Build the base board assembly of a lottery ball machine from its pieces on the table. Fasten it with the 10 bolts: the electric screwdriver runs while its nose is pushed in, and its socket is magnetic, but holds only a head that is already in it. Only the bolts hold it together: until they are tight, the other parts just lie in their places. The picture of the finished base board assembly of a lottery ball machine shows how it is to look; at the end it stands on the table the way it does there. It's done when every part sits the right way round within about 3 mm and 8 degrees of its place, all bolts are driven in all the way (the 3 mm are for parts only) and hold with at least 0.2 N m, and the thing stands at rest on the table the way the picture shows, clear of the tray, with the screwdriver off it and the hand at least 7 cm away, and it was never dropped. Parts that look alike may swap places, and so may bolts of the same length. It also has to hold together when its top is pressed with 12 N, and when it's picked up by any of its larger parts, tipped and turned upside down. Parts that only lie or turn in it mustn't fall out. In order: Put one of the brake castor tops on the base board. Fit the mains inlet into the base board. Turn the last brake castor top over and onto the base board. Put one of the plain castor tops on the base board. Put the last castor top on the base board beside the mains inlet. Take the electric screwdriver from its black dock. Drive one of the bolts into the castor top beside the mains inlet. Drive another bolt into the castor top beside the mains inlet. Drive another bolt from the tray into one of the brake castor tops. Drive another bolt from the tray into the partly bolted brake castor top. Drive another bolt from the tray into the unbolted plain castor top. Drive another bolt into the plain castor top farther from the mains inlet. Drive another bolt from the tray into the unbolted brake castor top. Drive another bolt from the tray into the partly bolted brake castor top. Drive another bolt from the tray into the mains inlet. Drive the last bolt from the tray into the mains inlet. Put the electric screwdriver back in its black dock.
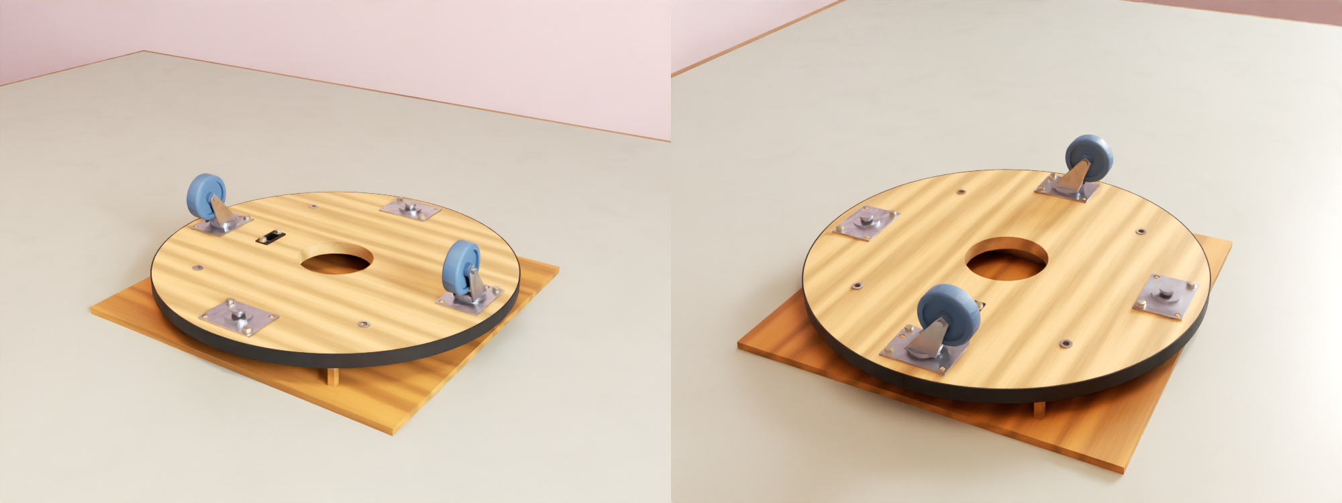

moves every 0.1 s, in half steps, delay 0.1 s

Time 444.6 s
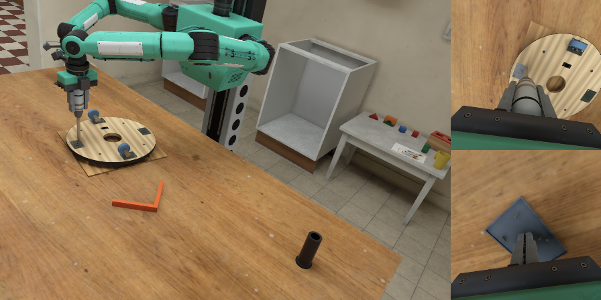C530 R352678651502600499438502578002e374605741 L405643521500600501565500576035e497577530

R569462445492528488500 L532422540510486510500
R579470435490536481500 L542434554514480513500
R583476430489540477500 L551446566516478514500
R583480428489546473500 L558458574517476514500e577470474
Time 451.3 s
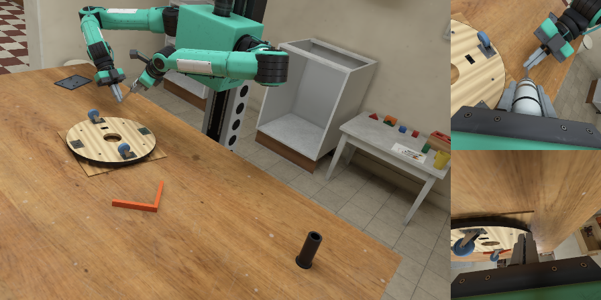C530 R424665587554571454565499576002e362618700 L440640574450575543520462590035e549576511

L499496504
L498498502
L502502500
L504502501489518512500
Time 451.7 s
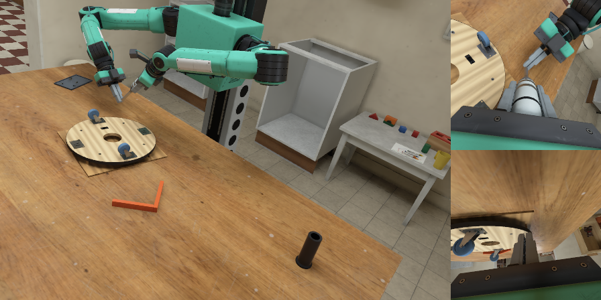C530 R424665588554571454565499576002e362618700 L440640574450576543520462590035e549576511

L502502502472544525500
L500500502463558531500
R502496500 L498500502460562532500e493524496
L500500502460562532500
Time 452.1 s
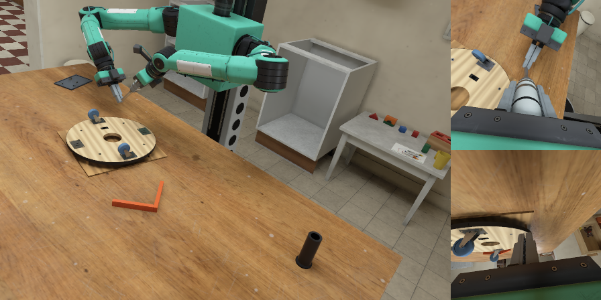C530 R424665588554571454565499576002e362618700 L440640574450575543554488583035e550580510

L500500502460562532500
L500498500460562534500
L500498500460560532500
L502498502478534518500
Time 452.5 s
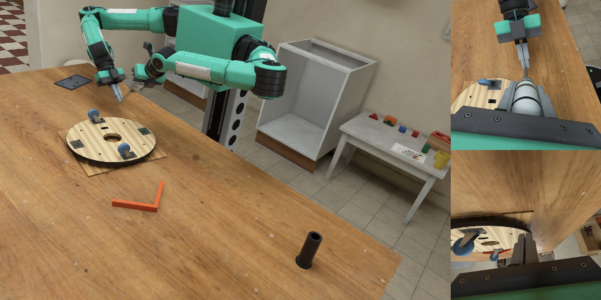C530 R424665587554571454565500576001e362618700 L440640574451576543584527548035e550586510

L502498502502498498500e496496501
L502498502510486492500
hold
hold
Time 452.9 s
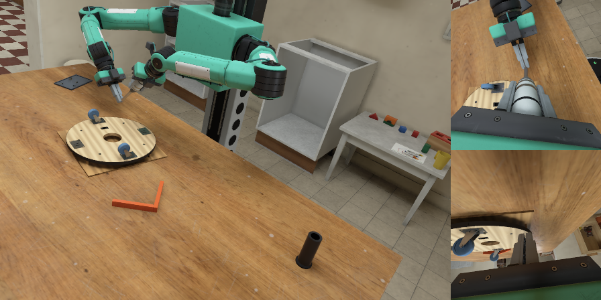C530 R424665588554571454565499576002e362618700 L440640574451576543585529545035e550586509

hold
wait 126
R502498500500500500515
R502498500500500500512
hold
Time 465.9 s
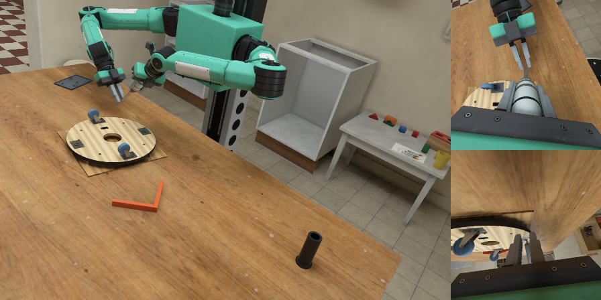C530 R424665587554571454565499576017e362618700 L440641574451576544585528545035e549586510

hold
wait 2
R497494503 L507490497
R490486510 L514480491
R479482522497496505500 L520474474499498496500
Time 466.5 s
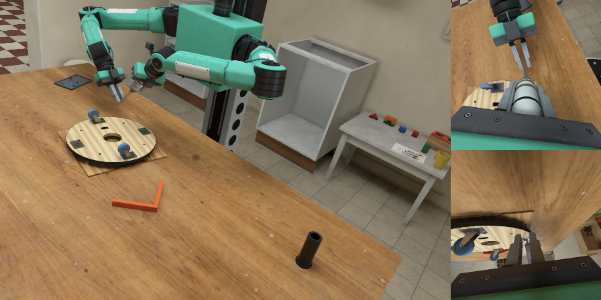C530 R424664588554571454565499576014e362618700 L440640573451576544585528545035e550586509

R468486536496490511500 L523472452496494489500
R453492547496480520500 L523474429494488480500
R441498557494472529500 L526480409489484473500
R431502565492464535500 L526484397485480466500e502458509
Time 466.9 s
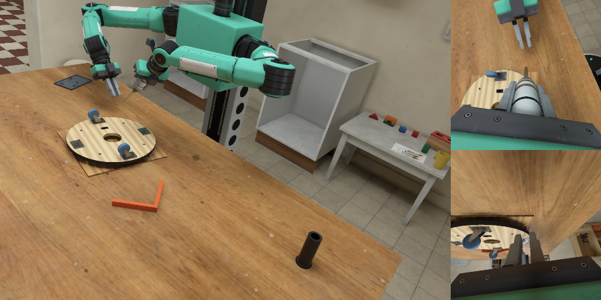C530 R416662595551574456559507581014e363615708 L444635563456581539585523548035e556583510

R428504570492458539500 L527486391482476461500
R425506572493452541500 L528486389480474461500
R427506572497446544500 L529488392479474463500e475456511
R425506572499442543503 L529490392477474464500
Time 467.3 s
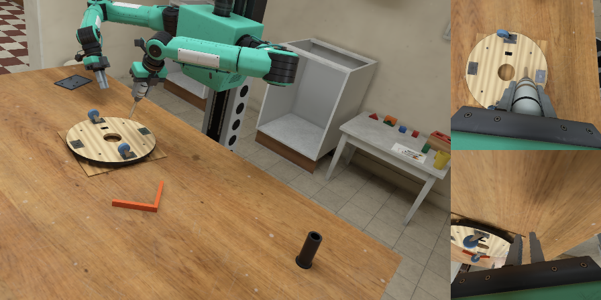C530 R401663610541585465527525593014e365611721 L449633540475594523579507560035e555574512

R423506572499442541500 L527496395478476469500
R423506572502440539500 L522510407481480475500
R426506568505438536495 L517526428485484483500
R426510568509440535500 L512534453490490490500
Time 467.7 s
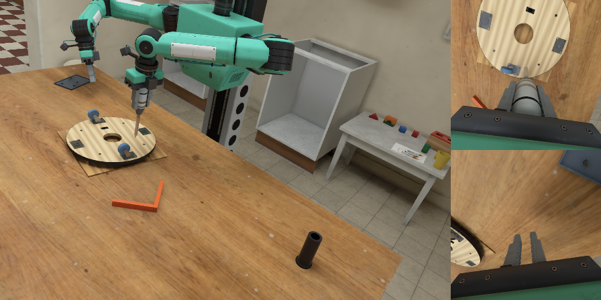C530 R384664625525595479476527593017e369607730 L454633518495600506569499573035e551568513

R426512568510442531500 L506532481
R428514568511446525500 L503520497
R429518567512454521500
R439524556511464517500
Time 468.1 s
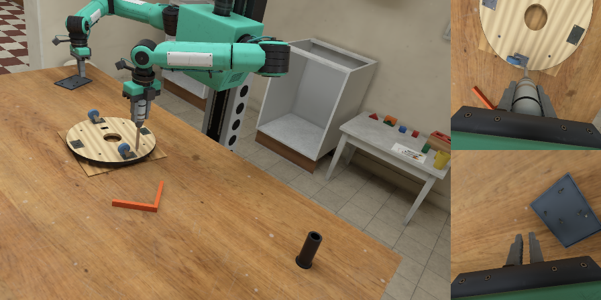C530 R367667640509599492434512574012e372605737 L456640512499600501565499576035e549570513

R454532543508472512500
R474534527505482507500 L502498500
R489528512
R499516504
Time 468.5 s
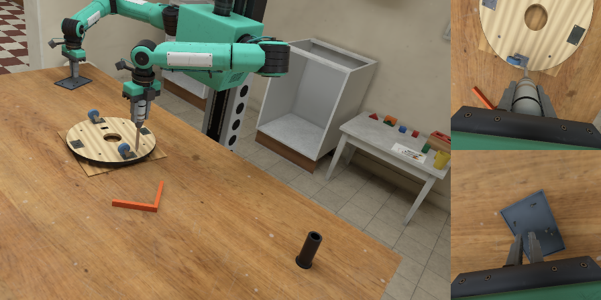C530 R356675650501600499419501558012e374605741 L456640512499600501565500576035e549570513

R502506502
hold
hold
hold
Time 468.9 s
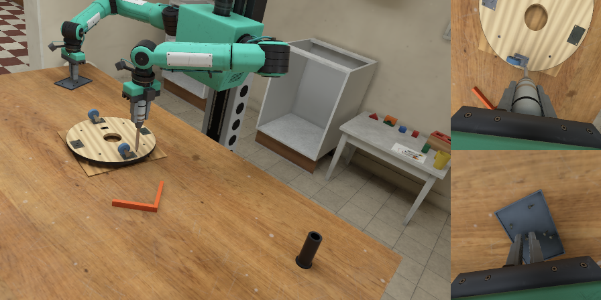C530 R356677651501600499419501558012e374605741 L456640512499600501565500576035e549570513

hold
hold
hold
hold
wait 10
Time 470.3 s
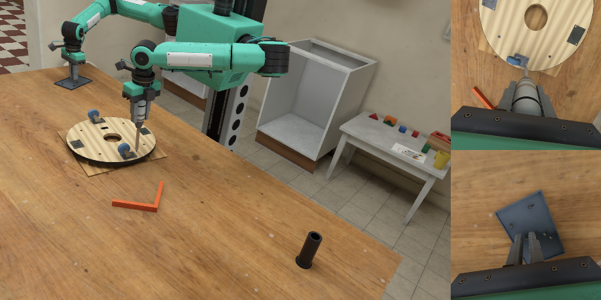C530 R356677650501600499419501558012e374605741 L456640512499600501565500576035e549570513

hold
hold
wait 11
R504500501500500500503 L502500498
R504508501500496500500 L505510495
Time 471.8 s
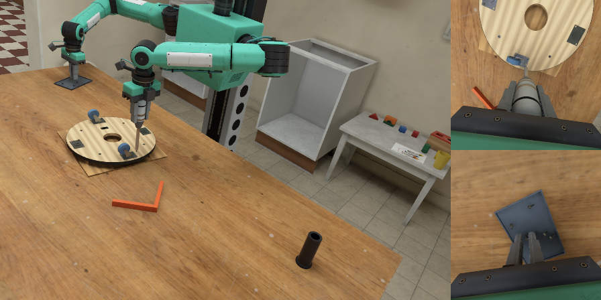C530 R356677650501600499419501558012e374605741 L456640512499600501565500576035e549570513

R504516501500494502494 L505516495498500500500e494504501
R504522501500494502500e495502493 L503516497
R505522503500496500500 L500510500
R504516501500498500500 L500504500
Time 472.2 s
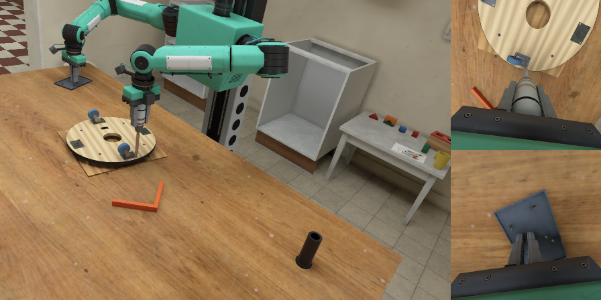C530 R356681651500600499417501555007e374605740 L456644511500600500565500576035e548571513

R503510503
R502502500 L504500501
L505500503
L501500504
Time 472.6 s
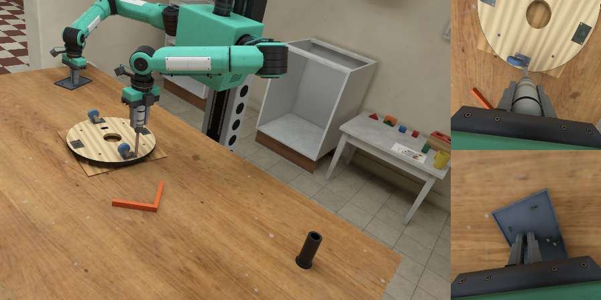C530 R357683651501600499416501555007e374605740 L456644511500600500565500576035e548571513

L497500503
L500500500
L503500497
L504496501
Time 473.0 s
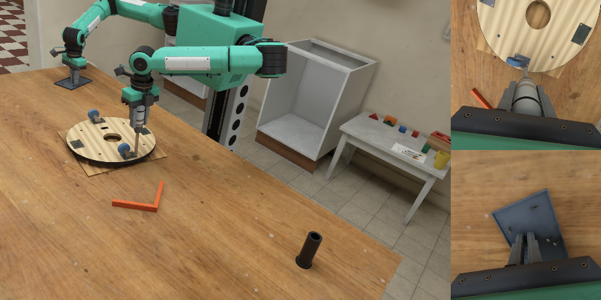C530 R357683651501600499416501555007e374606740 L455645511500600500565500576035e547571513

L505496505
L503496503
L502498500
hold
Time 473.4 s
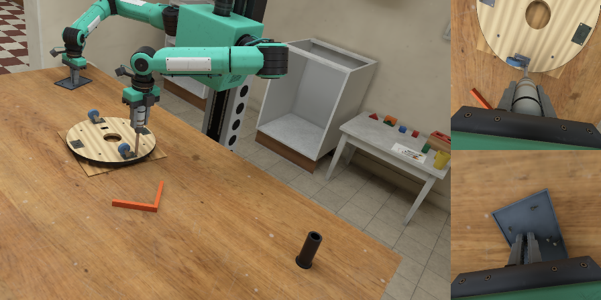C530 R357683651501600499416501555007e374606740 L456645511499600500565501576035e548572513

hold
L502496500
hold
hold
L502496500
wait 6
L502498500
R502500500500500500503 L502500500
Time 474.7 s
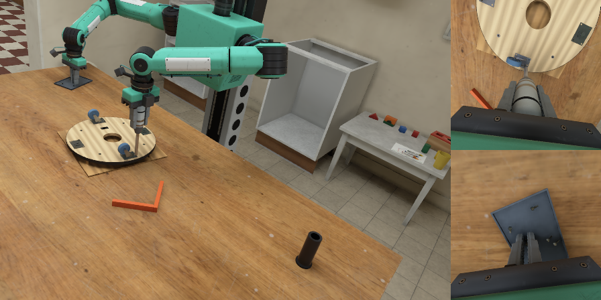C530 R357683651501600500416501555007e374606740 L455645511500600500565500576035e548572513

R502500500500500500503 L502502500
R502500502500500500496 L500502498
hold
R502500500500500500495 L506498501
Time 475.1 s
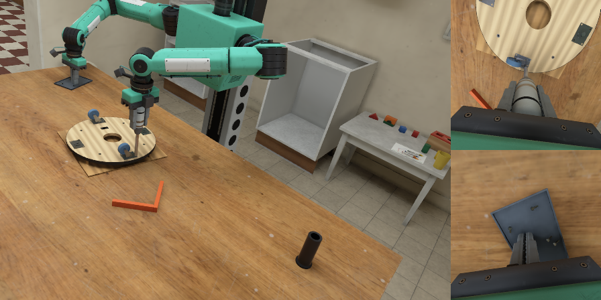C530 R357683651501600499416501555003e374606740 L455645511500600501565499576035e547572512

L506498501
L502498502
L500500500
L500502498
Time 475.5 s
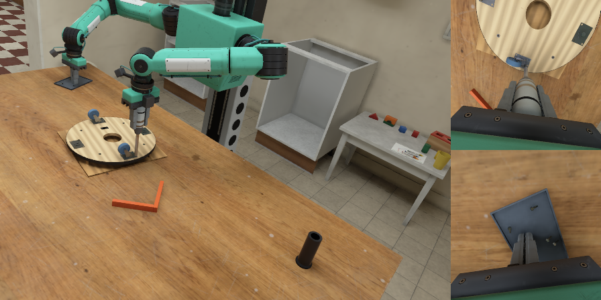C530 R357683651501600500416501555001e374606740 L455645511500600500565500576035e548572512

L502506498
L504510499
hold
L502508500
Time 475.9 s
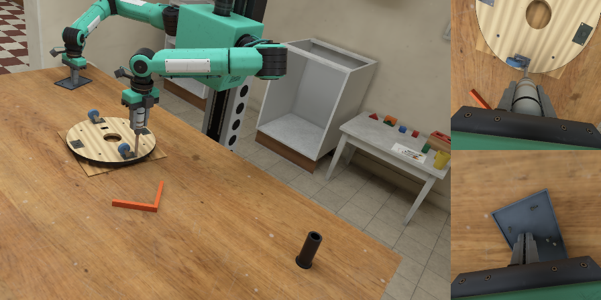C530 R357683651501600500416501555002e374606740 L455646511499600501565500576035e547572512

hold
hold
hold
hold
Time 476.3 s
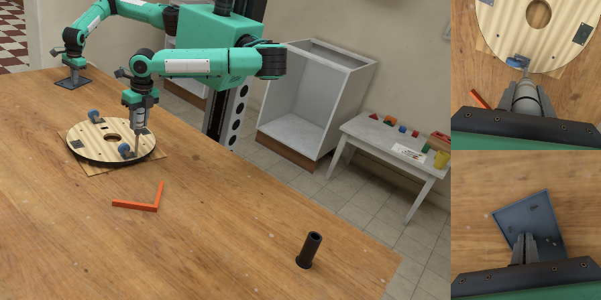C530 R357683651501600500416501555002e374606740 L455646511500600500565500576035e547573512

L502508498
hold
hold
hold
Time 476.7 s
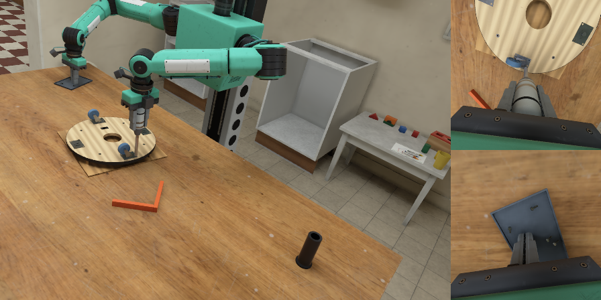C530 R357683651501600500416501555002e374606740 L455646511500600501565500576035e547573512

hold
L502508500
hold
hold
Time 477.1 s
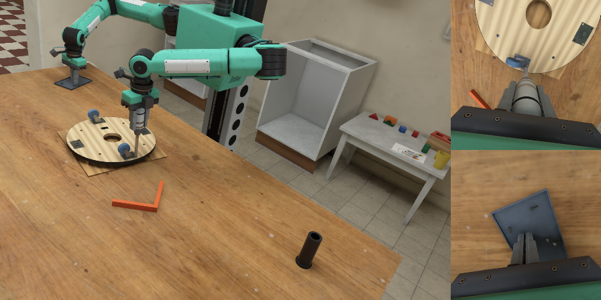C530 R357683651501600500416501555002e374606740 L455646511500600501565500576035e547573512

hold
hold
hold
hold
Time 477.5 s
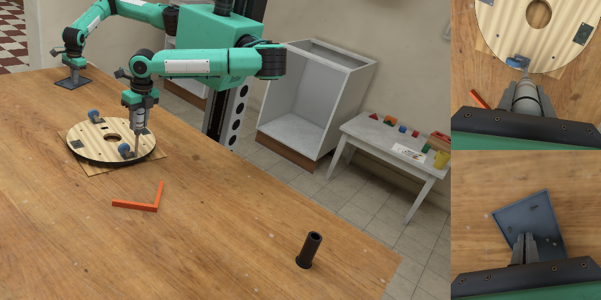C530 R357683651501600500416501555002e374606740 L455646511500600500565500576035e547573512

hold
hold
hold
hold
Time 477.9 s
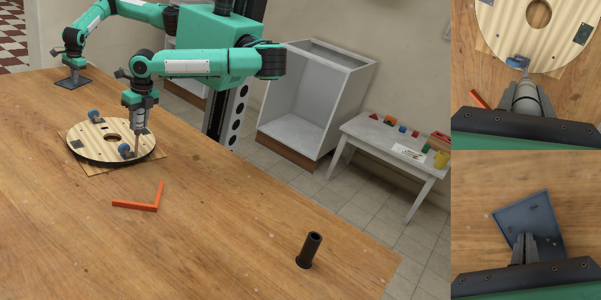C530 R357683651501600500416501555002e374606740 L455647511500600500565500576035e547573512

hold
hold
L504508501
hold
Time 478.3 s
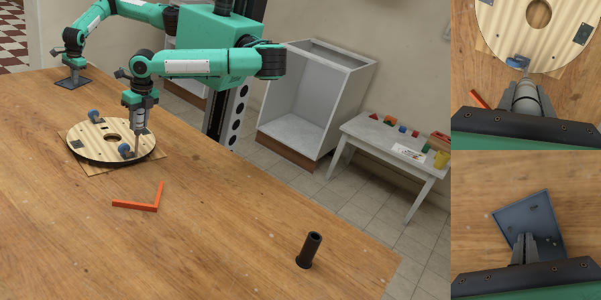C530 R357683651501600500416501555002e374606740 L455647511500600500565500576035e547573512

hold
hold
hold
hold
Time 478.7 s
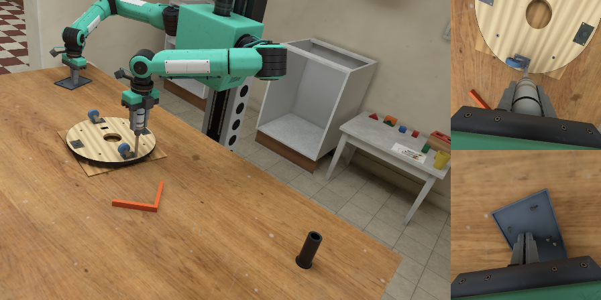C530 R357683651501600500416501555002e374606740 L455647511500600500565500576035e547573512

hold
L502508500
hold
hold
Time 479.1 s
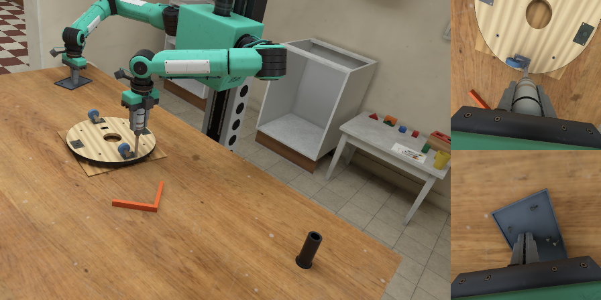C530 R357683651501600500416501555002e374606740 L455647511500600500565500576035e547573512

hold
hold
hold
hold
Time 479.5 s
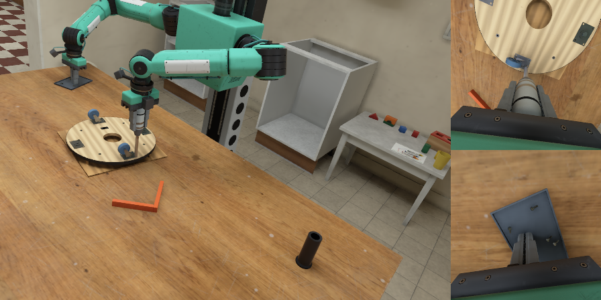C530 R357683651501600500416501555002e374606740 L455647511500600500565500576035e547573512

hold
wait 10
R502490500 L504494501
R504476499 L503478503
R517462489498506500500 L502462519502496502500
